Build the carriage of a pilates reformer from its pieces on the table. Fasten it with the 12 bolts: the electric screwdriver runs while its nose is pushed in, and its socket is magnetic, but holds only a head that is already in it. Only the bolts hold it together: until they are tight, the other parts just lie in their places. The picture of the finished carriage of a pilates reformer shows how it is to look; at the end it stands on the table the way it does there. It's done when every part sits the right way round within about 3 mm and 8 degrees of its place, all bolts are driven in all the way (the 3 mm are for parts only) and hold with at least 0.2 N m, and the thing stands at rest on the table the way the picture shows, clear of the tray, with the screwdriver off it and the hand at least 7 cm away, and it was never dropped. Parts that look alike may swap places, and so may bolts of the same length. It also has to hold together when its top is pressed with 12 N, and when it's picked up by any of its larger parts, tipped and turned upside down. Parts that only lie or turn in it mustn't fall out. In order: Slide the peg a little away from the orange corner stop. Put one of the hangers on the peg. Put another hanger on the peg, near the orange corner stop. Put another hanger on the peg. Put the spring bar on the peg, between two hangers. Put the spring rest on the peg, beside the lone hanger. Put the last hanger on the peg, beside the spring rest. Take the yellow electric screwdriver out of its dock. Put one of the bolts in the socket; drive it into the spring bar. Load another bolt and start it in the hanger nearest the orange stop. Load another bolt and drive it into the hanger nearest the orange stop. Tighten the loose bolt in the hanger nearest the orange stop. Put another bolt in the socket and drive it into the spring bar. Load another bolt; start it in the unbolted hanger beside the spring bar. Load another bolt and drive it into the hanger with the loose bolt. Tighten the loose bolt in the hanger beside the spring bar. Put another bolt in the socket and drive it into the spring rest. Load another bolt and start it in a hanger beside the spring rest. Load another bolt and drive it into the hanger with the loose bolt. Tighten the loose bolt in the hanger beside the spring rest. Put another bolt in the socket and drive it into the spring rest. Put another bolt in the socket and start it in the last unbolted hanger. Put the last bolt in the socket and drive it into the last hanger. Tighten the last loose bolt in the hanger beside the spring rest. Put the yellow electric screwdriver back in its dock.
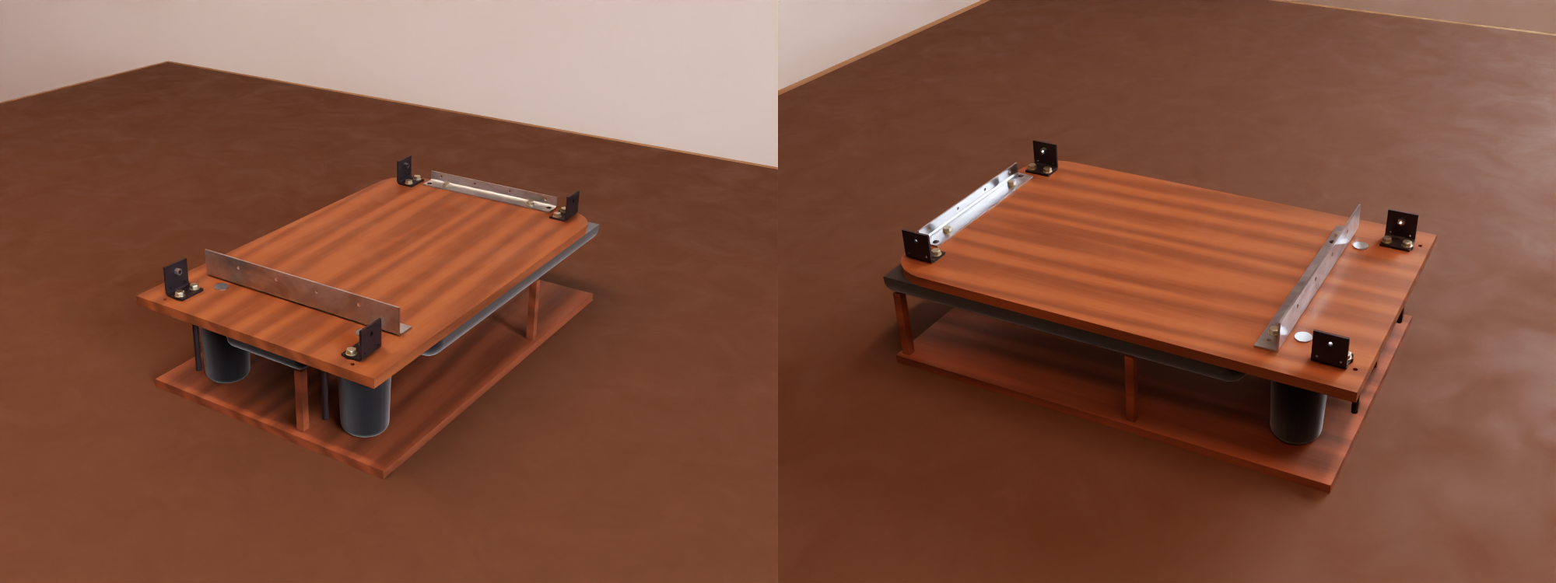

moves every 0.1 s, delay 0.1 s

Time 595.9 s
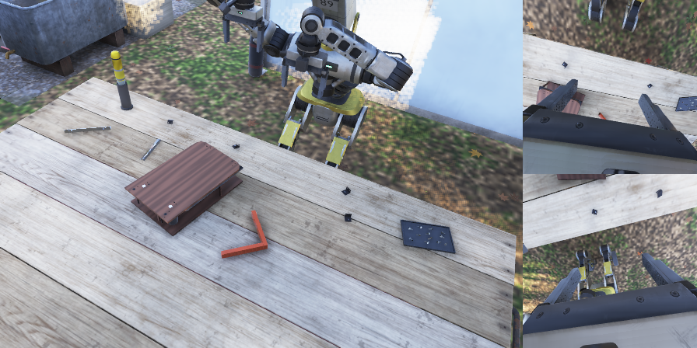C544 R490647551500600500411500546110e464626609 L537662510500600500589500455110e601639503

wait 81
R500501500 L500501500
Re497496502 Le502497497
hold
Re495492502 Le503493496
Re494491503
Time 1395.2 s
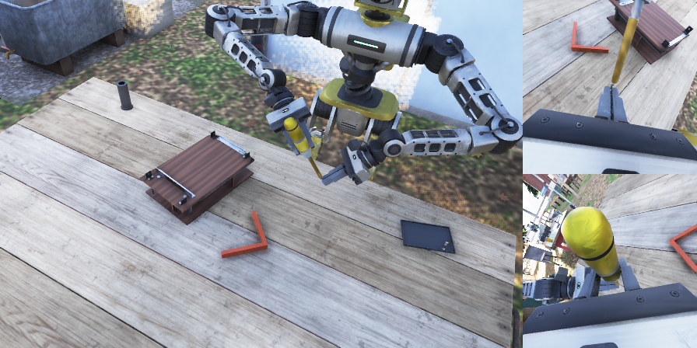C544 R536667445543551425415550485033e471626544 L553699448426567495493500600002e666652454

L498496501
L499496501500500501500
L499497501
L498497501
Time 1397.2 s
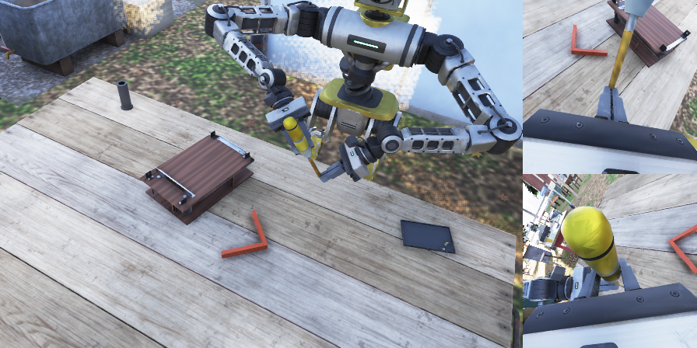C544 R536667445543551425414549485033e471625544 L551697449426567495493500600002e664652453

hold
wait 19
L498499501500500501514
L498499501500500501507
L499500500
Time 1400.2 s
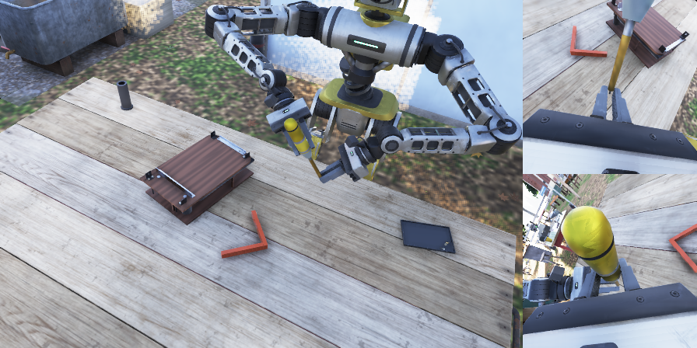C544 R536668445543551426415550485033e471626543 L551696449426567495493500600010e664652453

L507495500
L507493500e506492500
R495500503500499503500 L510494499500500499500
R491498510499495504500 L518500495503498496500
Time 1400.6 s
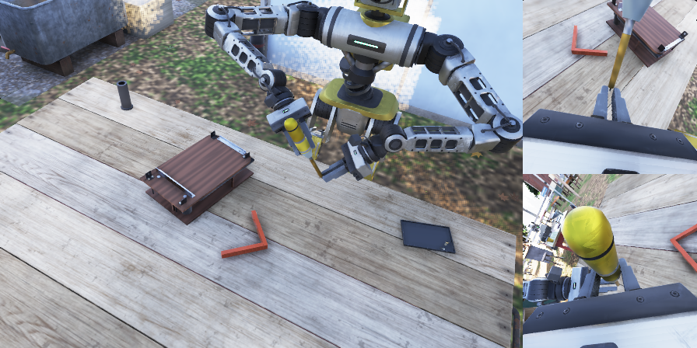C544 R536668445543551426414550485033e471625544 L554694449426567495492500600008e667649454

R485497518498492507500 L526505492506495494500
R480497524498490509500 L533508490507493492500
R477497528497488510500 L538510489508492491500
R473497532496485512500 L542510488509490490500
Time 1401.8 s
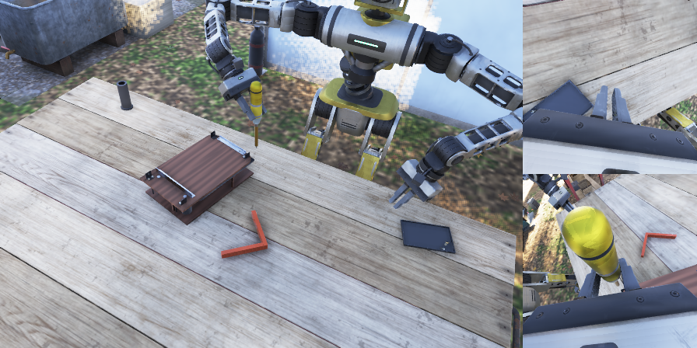C544 R502667483557563447430503429033e468630585 L609706432466594497444483581009e692639467

R494516506 L552509484505485487500
R500515501 L552510484504486487500
R500512500 L550511483503486487500
R500508501 L547513484502486487505
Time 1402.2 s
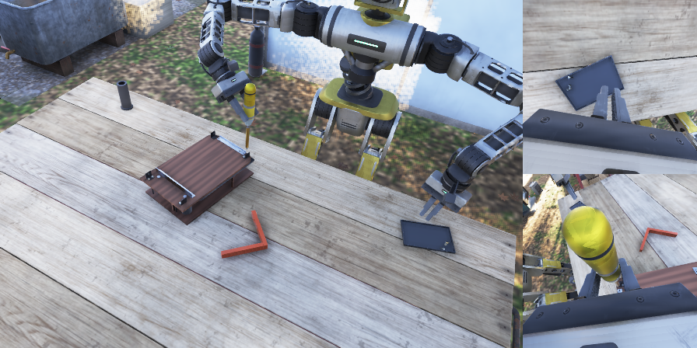C544 R499673486558564449434500425033e468631586 L632710425485599498425490566009e695637470

R500504500 L543516486501486488500
R500501500 L530520491501491492497
L513524495
L503522498
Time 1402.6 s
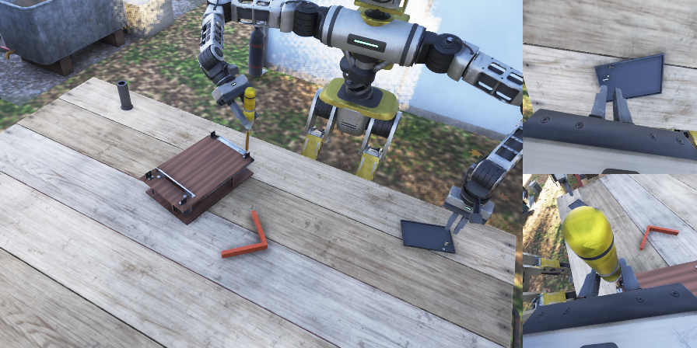C544 R499675486558564449434500425033e468631585 L648718421499600500415499553011e695639470

L500516499
L500510499e497500496
Re500499499 L499505500
L499501500e499500499
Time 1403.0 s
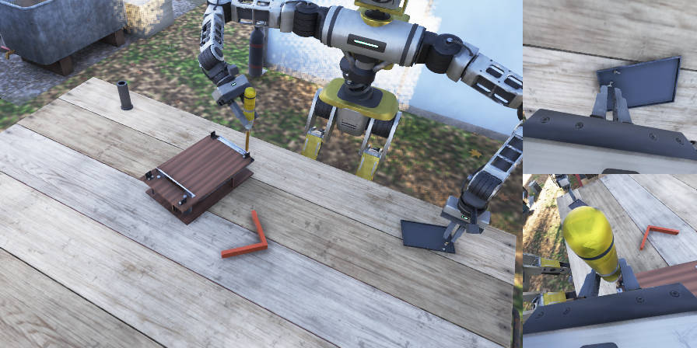C544 R499676486558564449434500425033e468632586 L648725420499600500415500553011e693639468

hold
hold
hold
hold
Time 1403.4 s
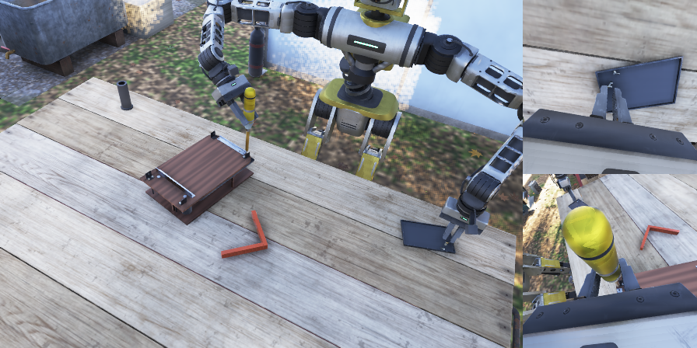C544 R499675486558564449434500425033e468632586 L648725420499600499415500553011e693640469

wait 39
L500500499
L499501498
L498502497
L498503496500499499500
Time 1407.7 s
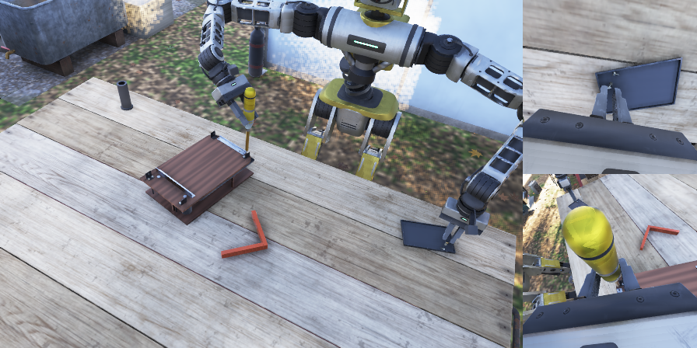C544 R499675486558564449434500425033e468632586 L647725419499600499415500553011e693640468

L498503496
L497504495
L497504495
L497503496
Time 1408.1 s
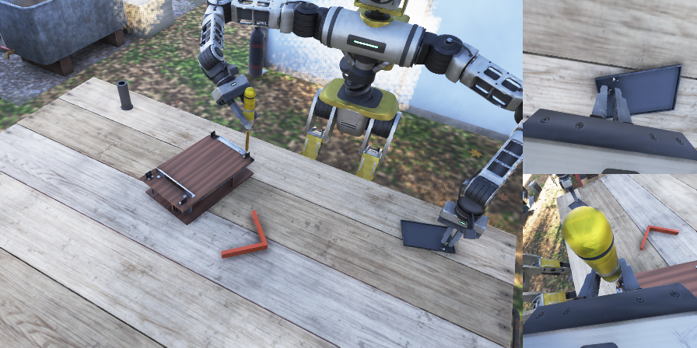C544 R499675486558564449434500425033e468632586 L646727417500600500415500552011e690642466

L498502497
hold
L500501500
L500502501
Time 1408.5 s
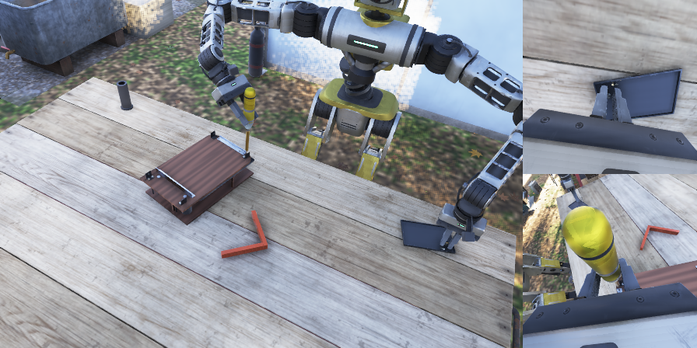C544 R499675486558564449434500425033e468632586 L645727416500600499415500552011e690642465

L500503501
L501503500
L501503499
L500502500
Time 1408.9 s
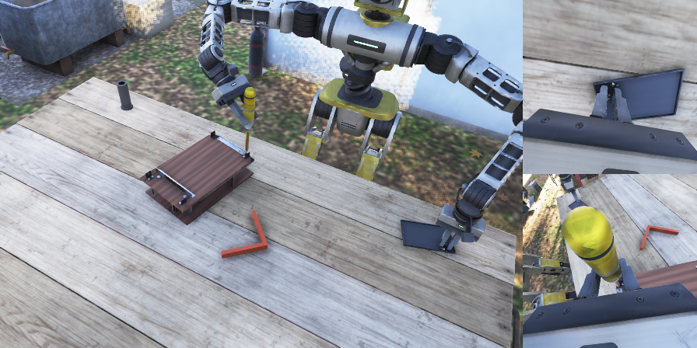C544 R499675486558564449434500425033e468632586 L646729416500600499415500552011e689642465

L500501501
L500501501
hold
hold
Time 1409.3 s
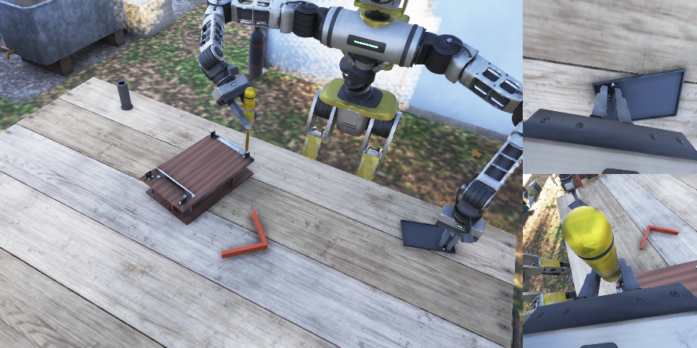C544 R499675486558564449434500425033e468632586 L646729417500600499415500552011e689643465

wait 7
L500500500500500500497
L500500500500500500508
L500500500500500500497
L500500500500500500497
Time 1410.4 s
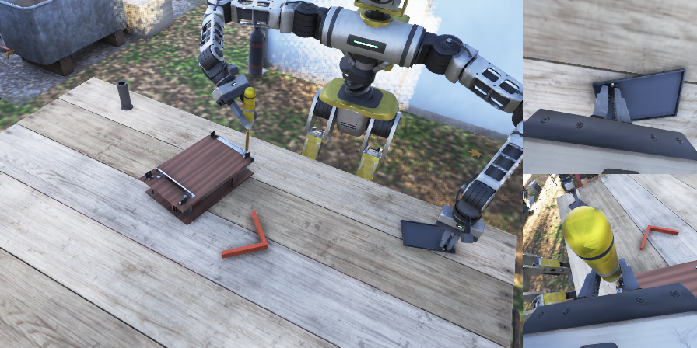C544 R499675486558564449434500425033e468632586 L646729417500600499415500552007e689643465

hold
hold
hold
hold
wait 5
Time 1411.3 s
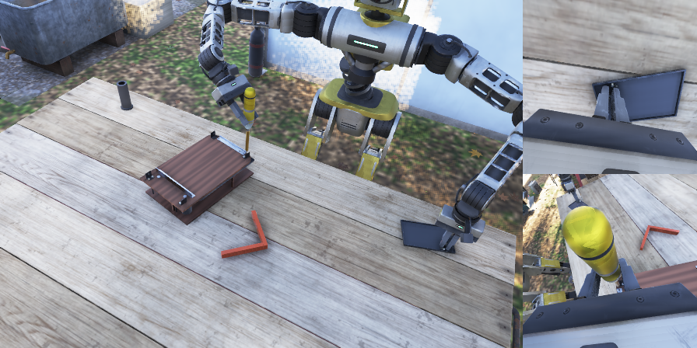C544 R499675486558564449434500425033e468632586 L645729417500600499415500552006e689643465

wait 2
L499500501
L497500502
L494500503
L492500505
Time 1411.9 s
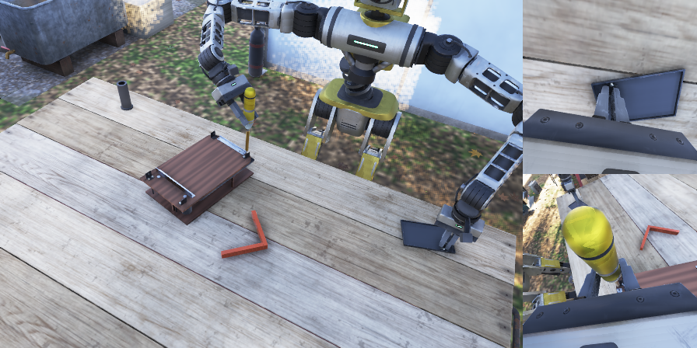C544 R499675486558564449434500425033e468632586 L645729417500600499415500552006e689643465

L491500506
L492500506
L492500506
L492500505
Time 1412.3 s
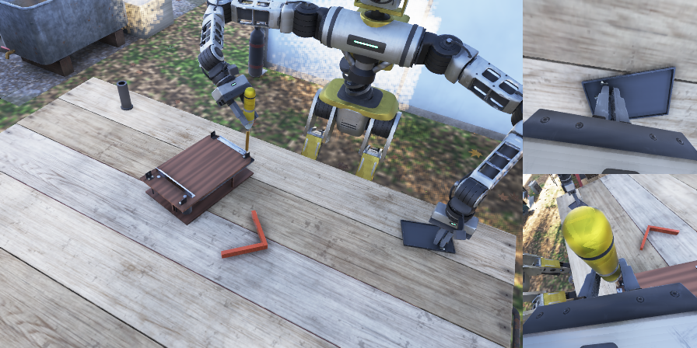C544 R499675486558564449434500425033e468632586 L641729420500600499415500552006e688643465

L492500505
L492500506
L493500505
L495500503
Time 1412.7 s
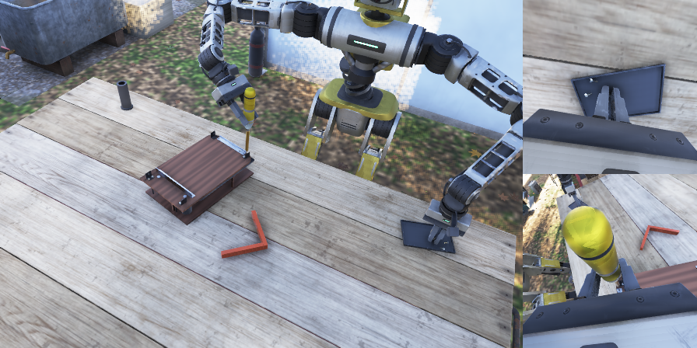C544 R499675486558564449434500425033e468632586 L637729422500600499415500552006e688644464

hold
hold
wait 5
L500500500500500500504
hold
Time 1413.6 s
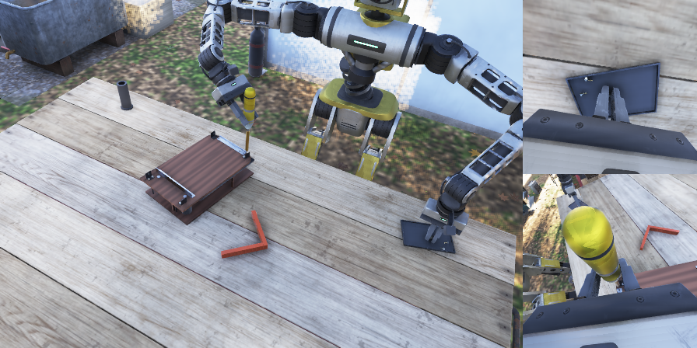C544 R499675486558564449434500425033e468632586 L636729422500600499415500552006e687644464

hold
hold
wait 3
L500497500
L500495500
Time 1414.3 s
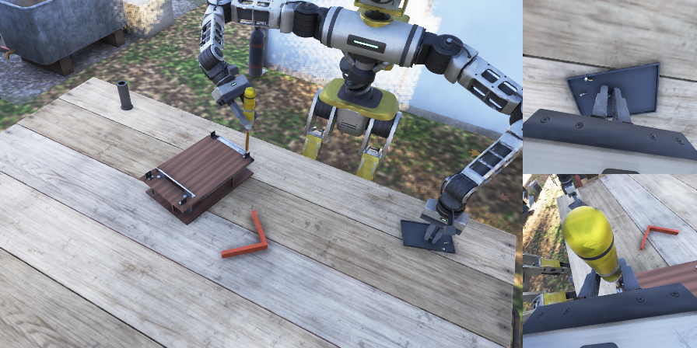C544 R499675486558564449434500425033e468632586 L636729422500600500415500552010e687644464

L500494500
L501494501500501500503
L505491507500508500500
L509489512500516500496
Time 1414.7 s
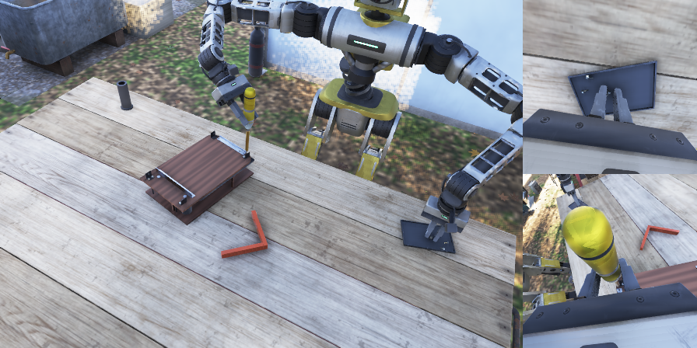C544 R499675486558564449434500425033e468632586 L637726424500600499417500556013e689642465

L508493509500513500500
L503499503500506500500
L500502500
hold
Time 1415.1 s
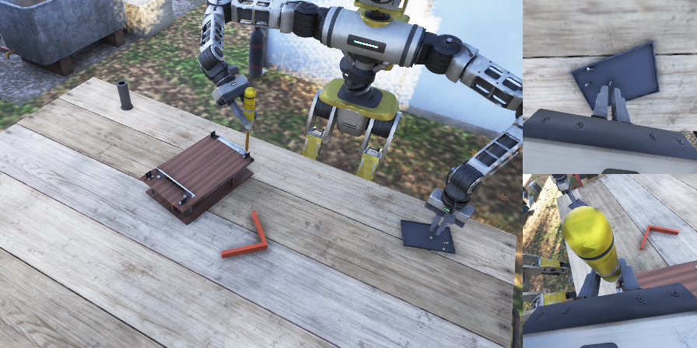C544 R499675486558564449434500425033e468632586 L639724426500600499425501566009e692641467

hold
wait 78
R500502500
R501504500
R501505499
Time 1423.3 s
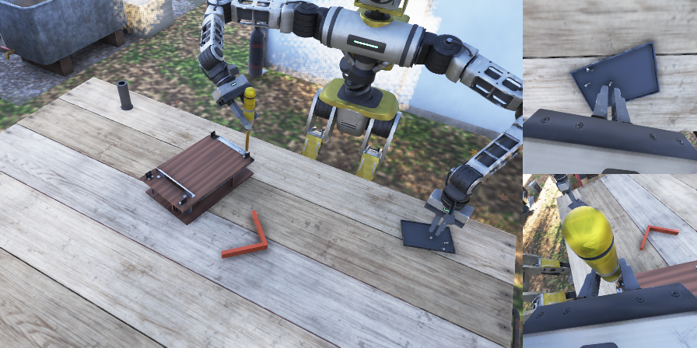C544 R499676486558564449434500425033e468632585 L639724426500600499425500566009e692641467

R500504499
R499502499
R499501500
R500501500
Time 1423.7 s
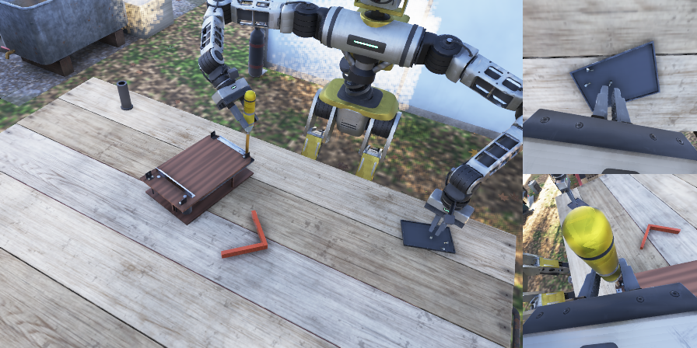C544 R499678485558564449434500425033e468632585 L639724426500600499425500566009e692641467

hold
R500500500
R500500501
R500500501
